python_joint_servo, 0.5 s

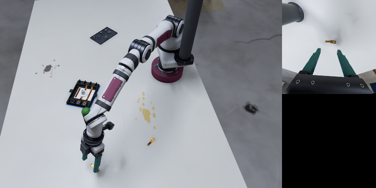R joints -51 70 40 -22 62 0, 411 482 819, 23 18 -96, -60 80 1, 57. Camera 275 837 1661, -10 -61 -78, -99 15 1
arm.servo_j([-0.891, 1.229, 0.706, -0.383, 1.080, -0.005])
arm.gripper.move(0.057)

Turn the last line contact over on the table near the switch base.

arm.servo_j([-0.900, 1.271, 0.694, -0.380, 1.081, 0.011])
arm.gripper.move(0.061)
